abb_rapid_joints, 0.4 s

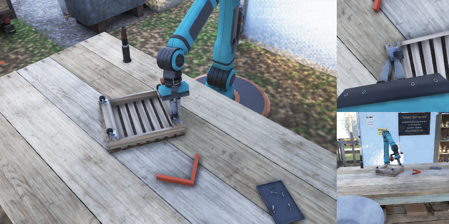R joints -12 -3 116 16 56 123, 622 166 80, 14 26 -96, 88 -48 0, 10. Base. Camera 1260 757 889, -52 -52 -68, -69 72 -1
MoveAbsJ [-11.7,-2.6,116.4,15.5,55.6,122.8], vmax, fine, tool0;
g_MoveTo 10.1;
Set_base [0.0,0.0,0.0];

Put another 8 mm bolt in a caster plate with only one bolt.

MoveAbsJ [-11.3,-3.2,116.1,15.4,56.6,122.7], vmax, fine, tool0;
Set_base [-0.1,-0.2,0.0];
